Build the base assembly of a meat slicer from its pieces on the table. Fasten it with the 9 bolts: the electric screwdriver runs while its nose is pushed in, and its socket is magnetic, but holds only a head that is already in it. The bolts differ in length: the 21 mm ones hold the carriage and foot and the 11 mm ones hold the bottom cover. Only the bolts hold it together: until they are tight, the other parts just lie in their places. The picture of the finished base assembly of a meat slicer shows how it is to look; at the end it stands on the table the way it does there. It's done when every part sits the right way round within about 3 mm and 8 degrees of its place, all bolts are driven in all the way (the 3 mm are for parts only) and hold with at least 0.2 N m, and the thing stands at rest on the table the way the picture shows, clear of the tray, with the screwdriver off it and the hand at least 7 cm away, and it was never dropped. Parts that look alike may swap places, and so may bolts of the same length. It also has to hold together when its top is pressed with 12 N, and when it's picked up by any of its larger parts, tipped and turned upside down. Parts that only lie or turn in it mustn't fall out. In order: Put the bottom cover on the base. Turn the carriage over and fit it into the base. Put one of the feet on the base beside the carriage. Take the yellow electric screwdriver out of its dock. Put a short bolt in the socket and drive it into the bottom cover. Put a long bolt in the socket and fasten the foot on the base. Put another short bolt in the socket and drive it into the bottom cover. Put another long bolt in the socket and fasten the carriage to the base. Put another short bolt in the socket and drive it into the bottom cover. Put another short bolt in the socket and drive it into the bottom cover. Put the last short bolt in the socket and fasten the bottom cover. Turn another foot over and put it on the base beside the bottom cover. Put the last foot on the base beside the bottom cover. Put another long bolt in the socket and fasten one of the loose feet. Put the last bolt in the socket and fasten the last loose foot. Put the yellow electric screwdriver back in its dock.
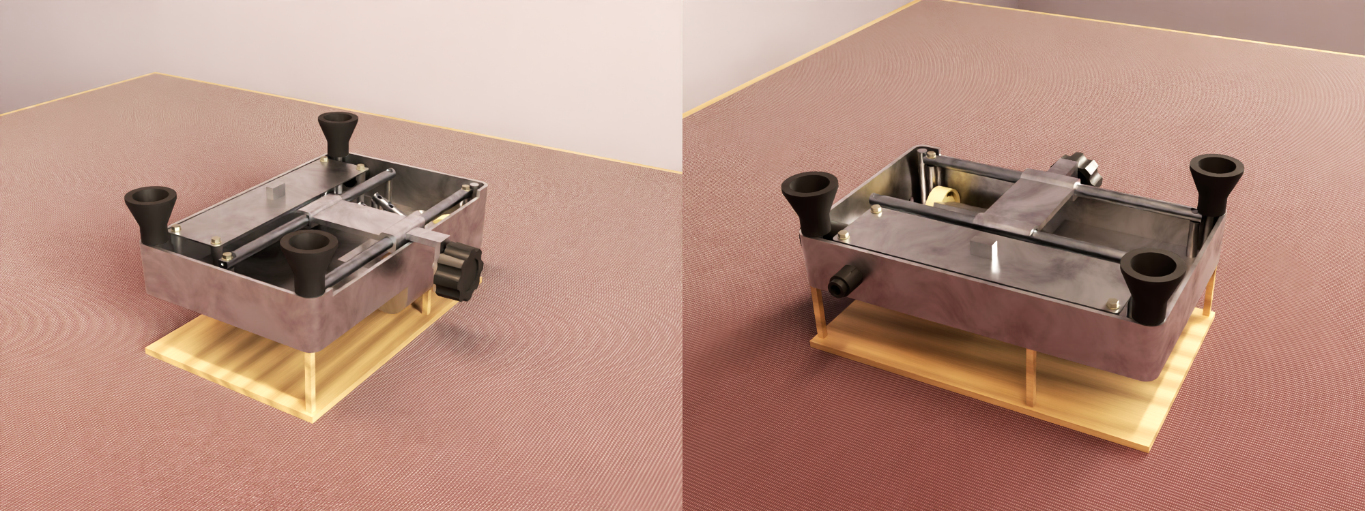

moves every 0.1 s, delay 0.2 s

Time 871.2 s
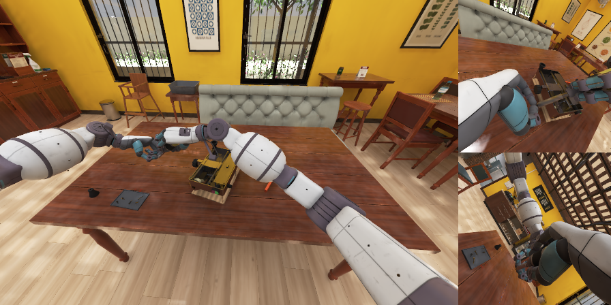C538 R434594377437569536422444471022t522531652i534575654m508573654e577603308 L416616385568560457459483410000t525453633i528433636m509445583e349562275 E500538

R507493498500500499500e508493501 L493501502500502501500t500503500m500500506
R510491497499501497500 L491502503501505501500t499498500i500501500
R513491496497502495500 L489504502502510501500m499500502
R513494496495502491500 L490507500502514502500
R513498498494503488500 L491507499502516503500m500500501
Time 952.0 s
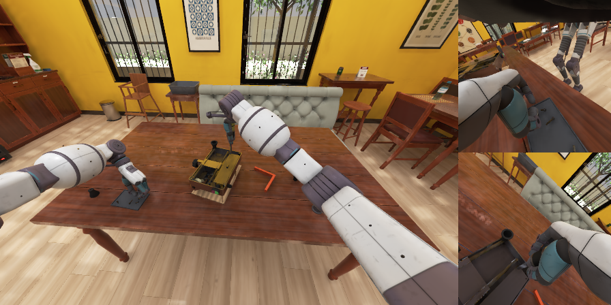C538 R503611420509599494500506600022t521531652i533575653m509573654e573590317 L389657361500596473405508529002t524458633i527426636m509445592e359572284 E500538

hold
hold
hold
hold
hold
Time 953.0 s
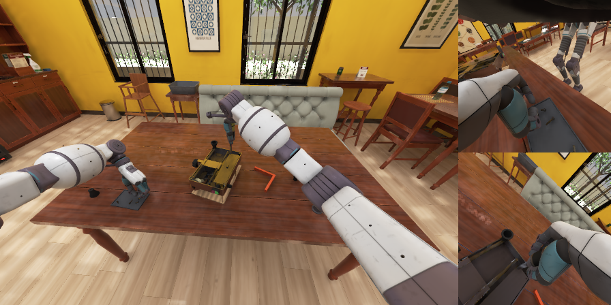C538 R503611420509599494500506600022t522532652i533575653m509573654e573590317 L389657361500596473405508529002t524458633i527426636m509445592e359572284 E500538

hold
hold
hold
hold
hold
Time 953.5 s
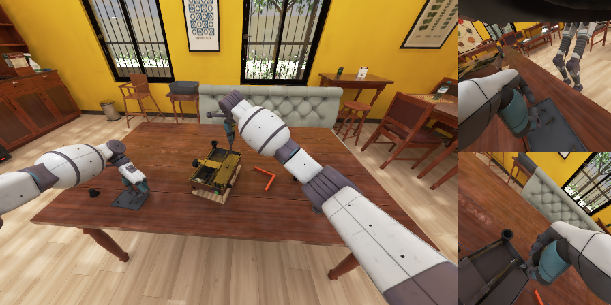C538 R503611420509599494500506600022t522532652i533575653m509573654e573590317 L389657361500596473405508529002t524458633i527426636m509445592e359572284 E500538

hold
hold
hold
hold
hold
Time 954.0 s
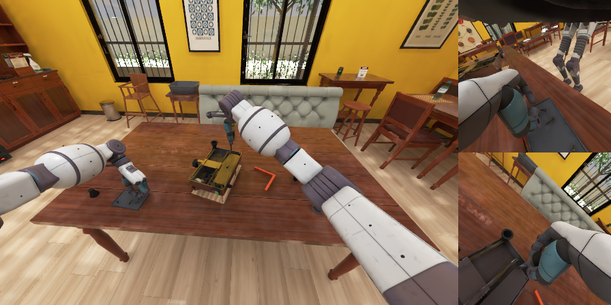C538 R503611420509599494500506600022t522532652i533575653m509573654e573590317 L389657361500596473405508529002t524458633i527426636m509445592e359572284 E500538

hold
hold
hold
hold
hold
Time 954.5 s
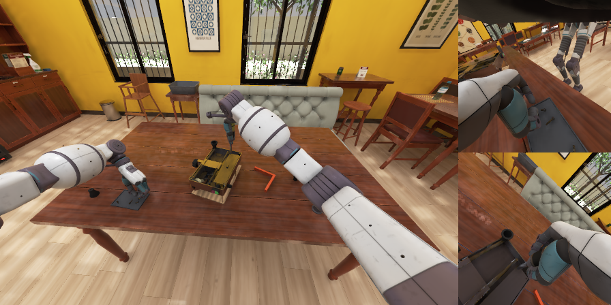C538 R503611420509599494500506600022t522532652i533575653m509573654e573590317 L389657361500596473405508529002t524458633i527426636m509445592e359572284 E500538

hold
hold
hold
hold
hold
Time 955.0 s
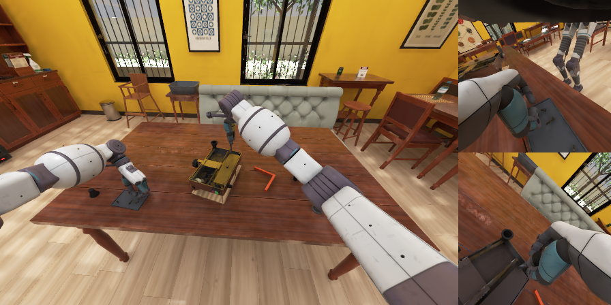C538 R503611420509599494500506600022t522531652i533575653m509573654e573590317 L389657361500596473405508529002t524458633i527426636m509445592e359572284 E500538

hold
hold
hold
hold
hold
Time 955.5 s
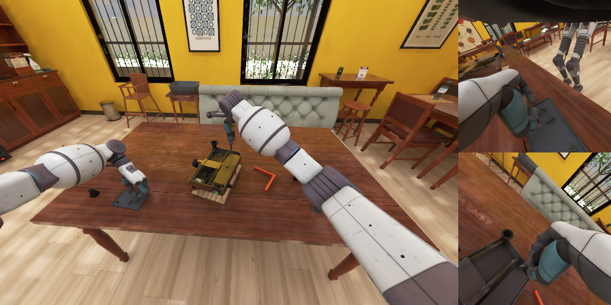C538 R503611420509599494500506600022t522531652i533575653m509573654e573590317 L389657361500596473405508529002t524458633i527426636m509445592e359572284 E500538

hold
hold
hold
hold
hold
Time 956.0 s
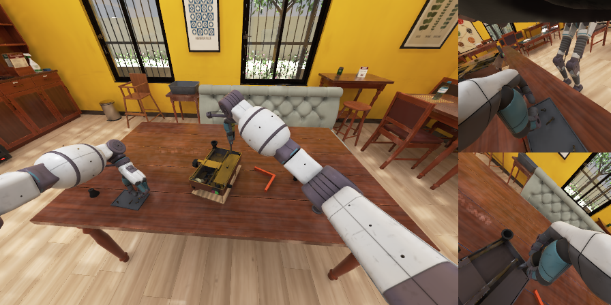C538 R503611420509599494500506600022t522531652i533575653m509573654e573590317 L389657361500596473405508529002t524458633i527426636m509445592e359572284 E500538

hold
Re483521493
hold
R499506500
R499503500t502520495i498490497m500492496
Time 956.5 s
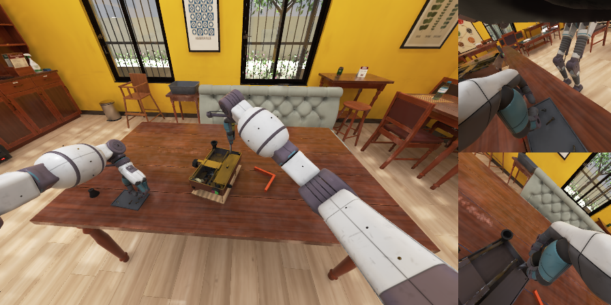C537 R503611420509599494500506600022t521532652i533575653m509573654e569594316 L389657361500596473405508529002t524458633i527426636m509445592e359572284 E500538

R500502500
R500500500499500499500
R499499500
R499499500i498489496
R500499500
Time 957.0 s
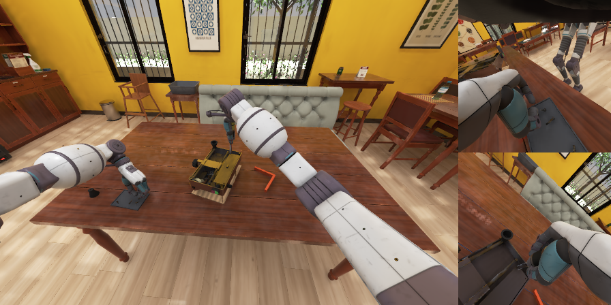C538 R503610420510599494500506600022t522532652i533575654m509573653e569594316 L389657361500596473405508529002t524458633i527426636m509445592e359572284 E500538

hold
hold
hold
hold
hold
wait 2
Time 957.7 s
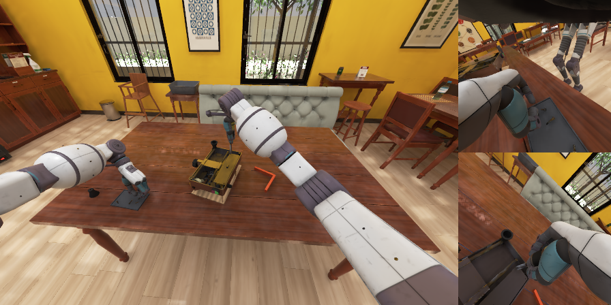C538 R502610420510599493500507600022t522531652i533575654m509573653e569593316 L389657361500596473405508529002t524458633i527426636m509445592e359572284 E500538

hold
hold
hold
hold
hold
hold
hold
hold
Rt501521494
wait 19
Rt500520494
Ri499489496
hold
hold
hold
hold
hold
hold
hold
hold
Rt501521494
hold
hold
hold
R501499499
R502500499
R503500500
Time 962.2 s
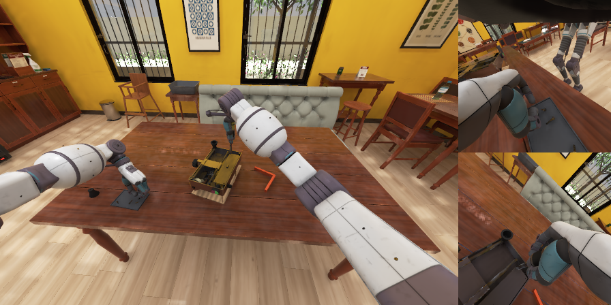C538 R503610420510599493500507600022t522531652i534575654m509573653e569593316 L389657361500596473405508529002t524458633i527426636m509445592e359572284 E500538

R503502500
R502503500
R502504500
R502505500
R502505500
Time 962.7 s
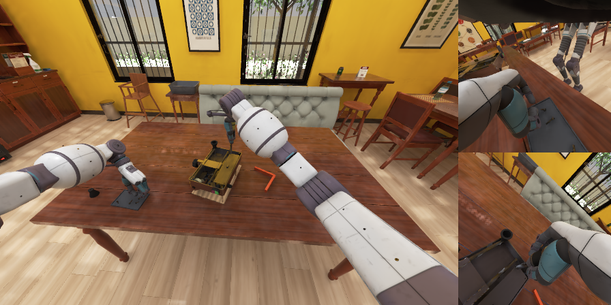C538 R503610420509599494500506600022t522532652i534575654m509573653e569594316 L389657361500596473405508529002t524458633i527426636m509445592e359572284 E500538

R502505500m499493497
hold
R503504500
R503504500
hold
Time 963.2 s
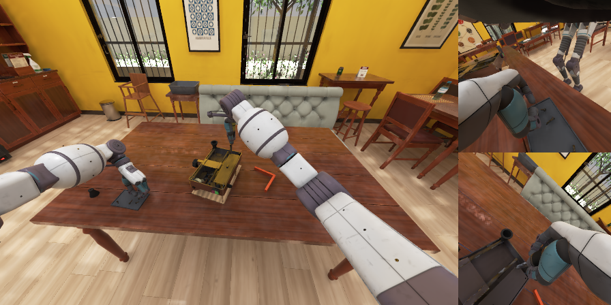C538 R503610420509599494500506600022t522532652i534575654m509573653e570594316 L389657361500596473405508529002t524458633i527426636m509445592e359572284 E500538

R501504500
hold
R500505501
R499505501
hold
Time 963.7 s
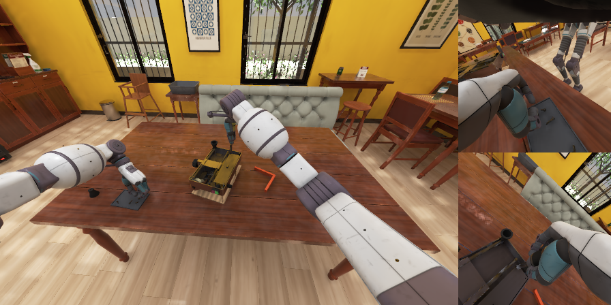C538 R503610420509599494500506600022t522532652i534575654m509573653e570594315 L389657361500596473405508529002t524458633i527426636m509445592e359572284 E500538

R499505500
R499505500
R499505500m500494497
hold
hold
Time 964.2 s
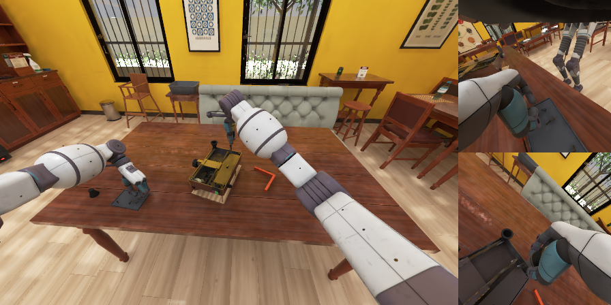C538 R503611420510599494500506600022t522532652i534575654m508573653e569594316 L389657361500596473405508529002t524458633i527426636m509445592e359572284 E500538

R500506501
Ri497489496
hold
R500506500
hold
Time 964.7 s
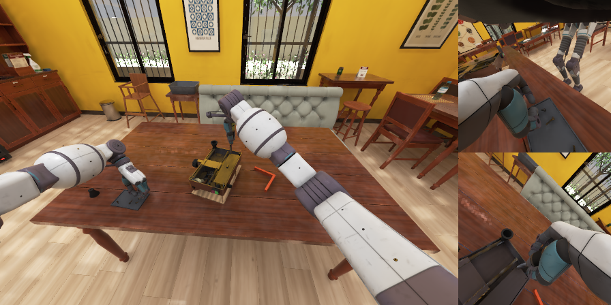C537 R503611420510599494500507600022t522532652i534575654m509573653e568594316 L389657361500596473405508529002t524458633i527426636m509445592e359572284 E500538

hold
hold
R500507500
hold
hold
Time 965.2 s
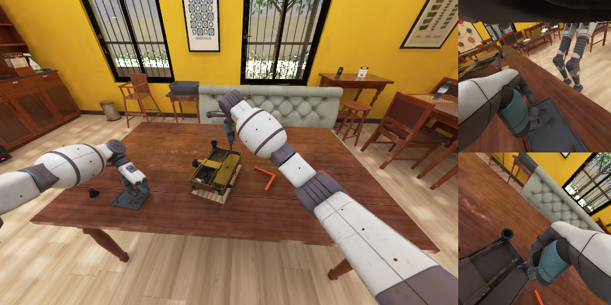C537 R503611420510599494500506600022t521532652i533575654m509573653e568594316 L389657361500596473405508529002t524458633i527426636m509445592e359572284 E500538

hold
R500507500i498488496
hold
hold
hold
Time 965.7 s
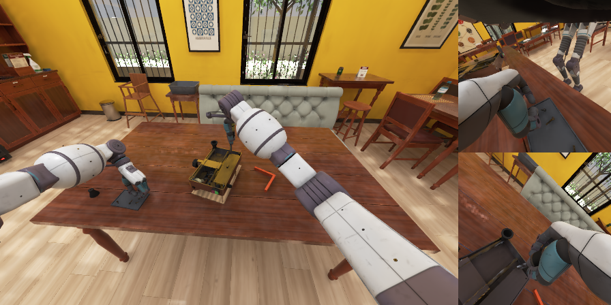C538 R503611420510599494500506600022t521532652i533575654m509573653e568594316 L389657361500596473405508529002t524458633i527426636m509445592e359572284 E500538

hold
hold
hold
hold
hold
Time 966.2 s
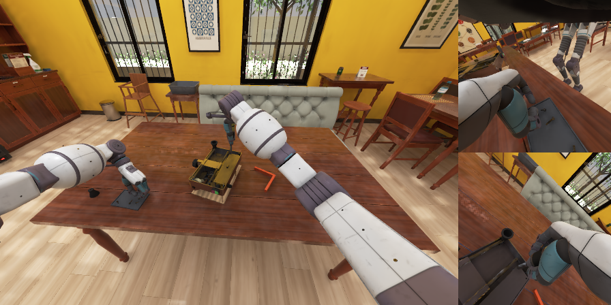C538 R503611420510599494500506600022t521532652i533575654m509573653e569594316 L389657361500596473405508529002t524458633i527426636m509445592e359572284 E500538

hold
hold
hold
hold
hold
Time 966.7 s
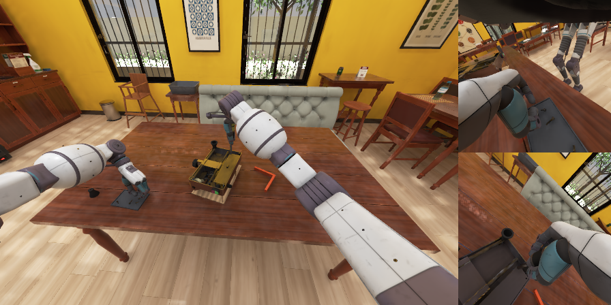C538 R503611420510599494500506600022t521532652i534575654m509573653e569594316 L389657361500596473405508529002t524458633i527426636m509445592e359572284 E500538

hold
hold
hold
hold
hold
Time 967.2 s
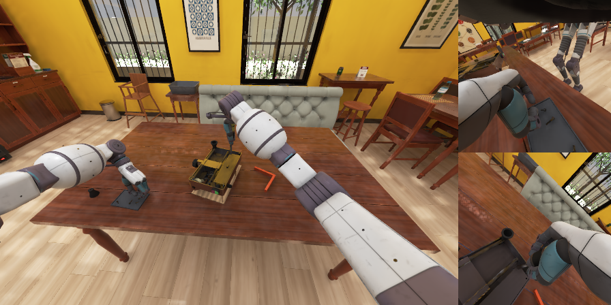C538 R503612420510599494500506600022t521532652i534575654m509573653e569594316 L389657361500596473405508529002t524458633i527426636m509445592e359572284 E500538

Rt502520494
hold
hold
Rt507521494
hold
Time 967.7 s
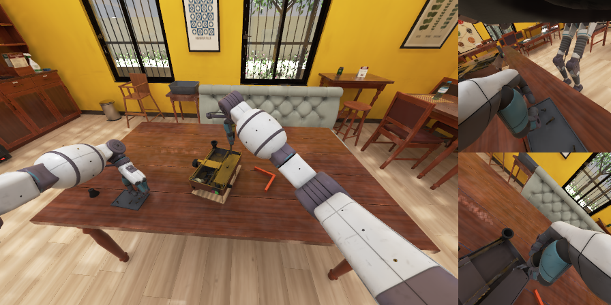C538 R503612420510599494499506600022t518531652i534574653m509574653e569594316 L389657361500596473405508529002t524458633i527426636m509445592e359572284 E500538

hold
R500504500
hold
hold
hold
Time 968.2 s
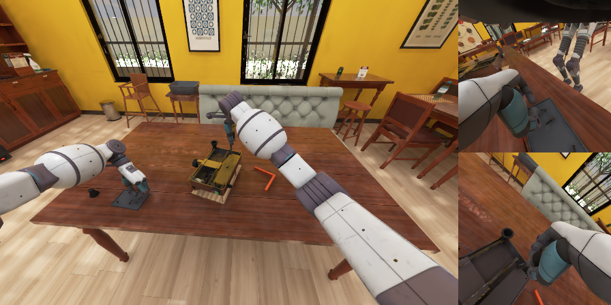C538 R503612420510599494500506600022t520531652i534574654m509573653e569594316 L389657361500596473405508529002t524458633i527426636m509445592e359572284 E500538

hold
hold
Rt505521495
hold
hold
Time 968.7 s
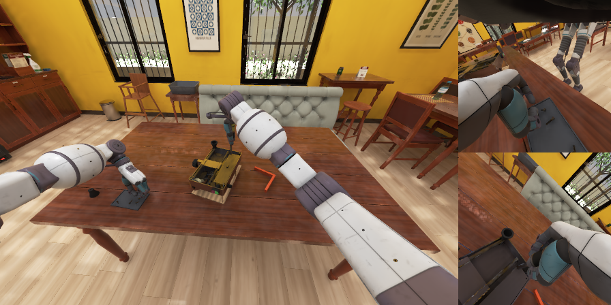C538 R503612420510599494500506600022t520531652i534574654m509573653e569594316 L389657361500596473405508529002t524458633i527426636m509445592e359572284 E500538

hold
Rt505521494
hold
hold
hold
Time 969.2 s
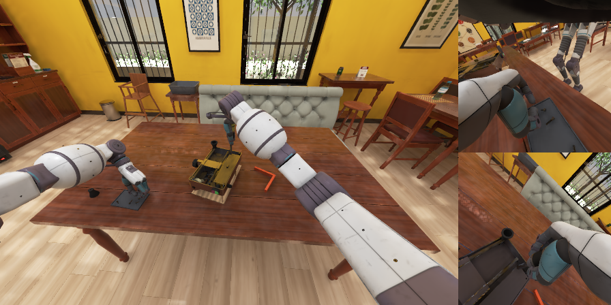C538 R503612420510599494500506600022t520531652i534574654m509573653e569594316 L389657361500596473405508529002t524458633i527426636m509445592e359572284 E500538

hold
hold
Rt506521494
hold
hold
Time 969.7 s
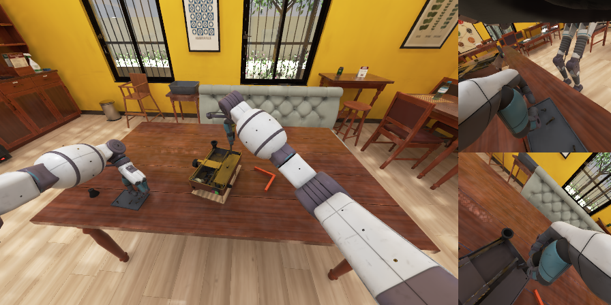C538 R503612420510599494500506600022t520531652i534574654m509573653e569594316 L389657361500596473405508529002t524458633i527426636m509445592e359572284 E500538

hold
hold
Rm499494498
hold
Ri498488496
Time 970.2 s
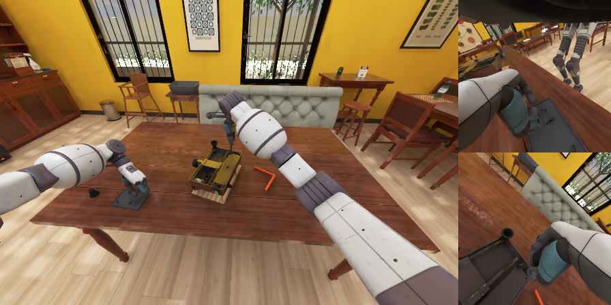C538 R503612420510599494500506600022t521531652i534575654m509573653e569594316 L389657361500596473405508529002t524458633i527426636m509445592e359572284 E500538

hold
hold
hold
hold
hold
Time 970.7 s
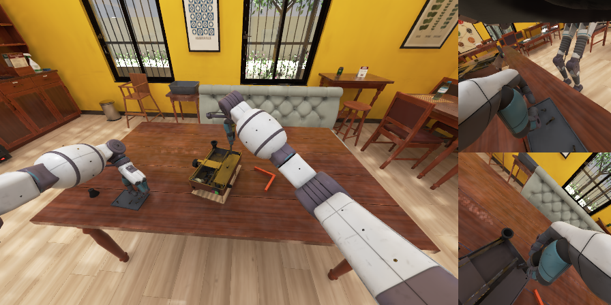C538 R503612420510599494500506600022t521532652i534575654m508573653e569594316 L389657361500596473405508529002t524458633i527426636m509445592e359572284 E500538

R500505500
hold
hold
hold
hold
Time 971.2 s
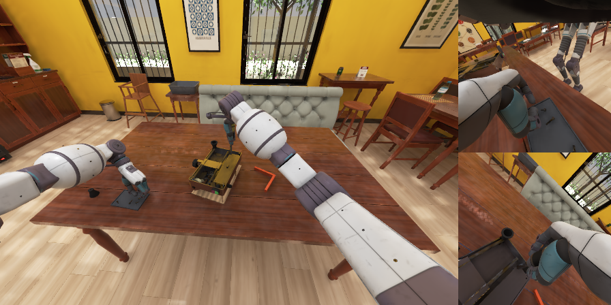C538 R503612420510599494500506600022t521532652i534575654m508573653e569594316 L389657361500596473405508529002t524458633i527426636m509445592e359572284 E500538

hold
R500505500
hold
hold
hold
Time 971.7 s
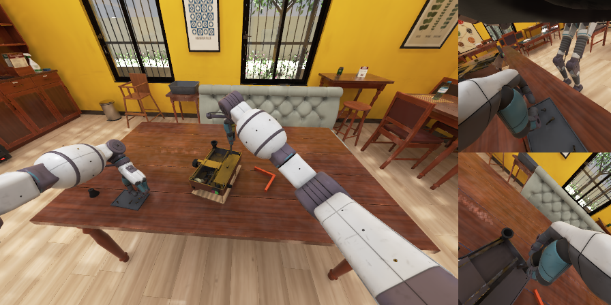C538 R503612420510599494500506600022t521532652i534575654m508573653e569594316 L389657361500596473405508529002t524458633i527426636m509445592e359572284 E500538

Ri497487495
Rm500495498
hold
hold
Re484517493
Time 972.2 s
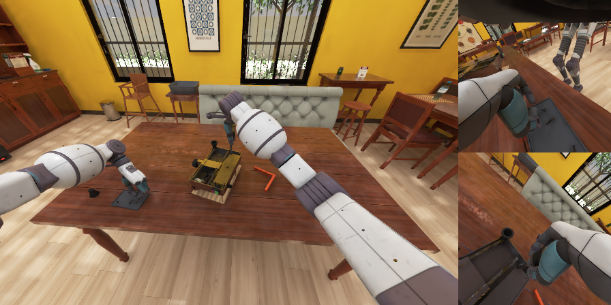C538 R503612420510599494500506600022t521531652i533575654m508573653e569594316 L389657361500596473405508529002t524458633i527426636m509445592e359572284 E500538

hold
hold
R500503500
R500502500
R500500500
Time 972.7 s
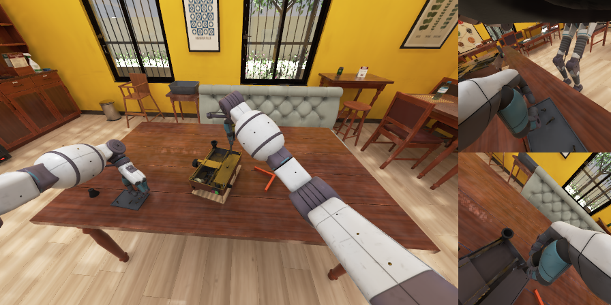C538 R503612420510599494500506600022t521531652i533575654m508573653e565598314 L389657361500596473405508529002t524458633i527426636m509445592e359572284 E500538

R500498500
R500497501
R500496501500500501500
R500495500
R500494500
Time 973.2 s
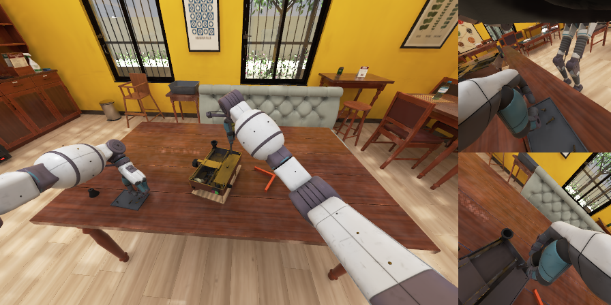C538 R503611420510599493500507600022t521531652i533575654m508573654e564597314 L389657360500596473405508529002t524458633i527426636m509445592e359572284 E500538

hold
hold
Rt504521494
hold
hold
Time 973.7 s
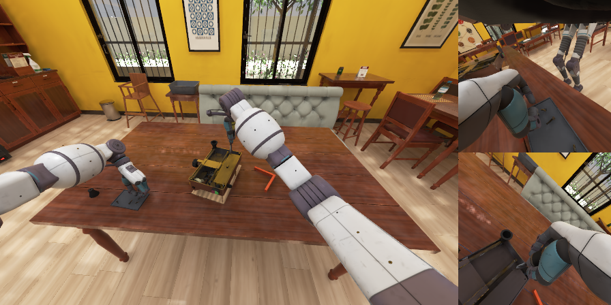C538 R503609420509599494500507600022t522531652i533575654m508573654e564597315 L389656361500596473405508529002t524458633i527426636m509445592e359572284 E500538

hold
R500499499
hold
hold
hold
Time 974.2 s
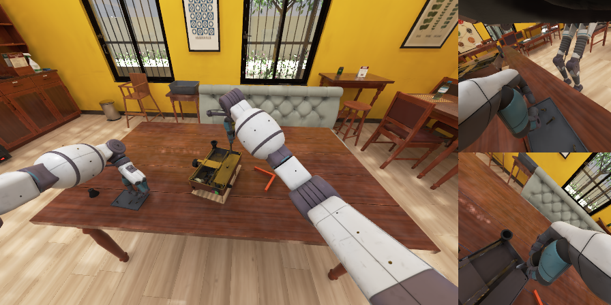C538 R503610420509599494500507600022t522531652i533575654m508573654e564597314 L389657360500596473405508529002t524458633i527426636m509445592e359572284 E500538

hold
hold
hold
Rt503521494
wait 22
Rm501496498
hold
Rt503521494m500496498
hold
hold
hold
hold
hold
hold
hold
hold
hold
R499498499
hold
R498499500
R498500500
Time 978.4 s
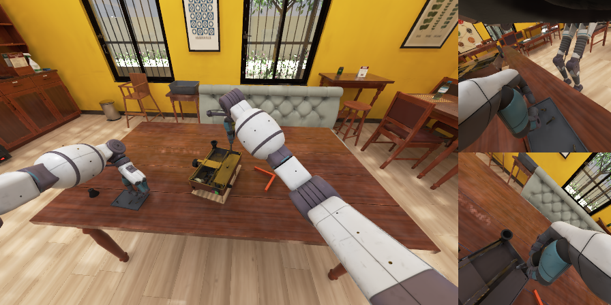C538 R503610420509599493500507600022t521531652i533575654m508573654e564597314 L389657360500596473405508529002t524458633i527426636m509445592e359572284 E500538

R498501500
R499502500
R500503500
R500504500
R499504500
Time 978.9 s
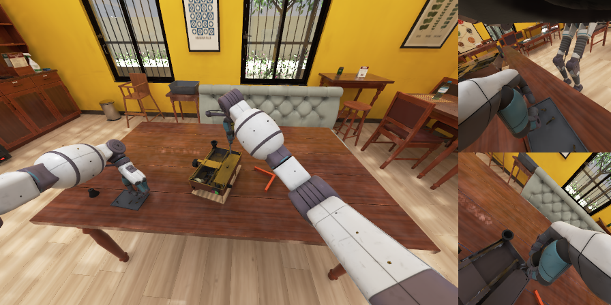C538 R502610420509599494500507600022t521531652i533575654m508573654e564597314 L389657361500596473405508529002t524458633i527426636m509445592e359572284 E500538

hold
R499503500
R499503500
hold
hold
